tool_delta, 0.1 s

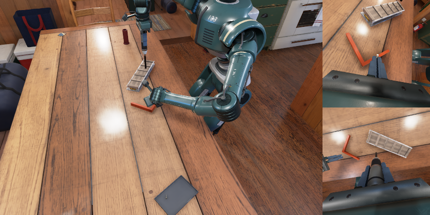R -94 536 1060, 0 100 0, -31 0 95, 30. L -40 744 834, -11 71 69, 90 -23 38, 2. Base. Camera 822, 0 69 72, 100 0 0

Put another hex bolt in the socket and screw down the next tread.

R500500500500500500470 L538507536494510511501 B500500500
